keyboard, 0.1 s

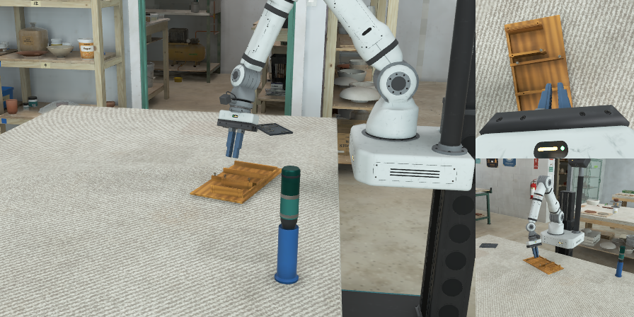R -8 503 1666, -16 94 -32, -88 1 47, 11. Base. Camera 1335, 0 30 95, 100 -1 0

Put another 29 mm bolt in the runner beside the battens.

> d4 f1 w24 i2 e1 l2
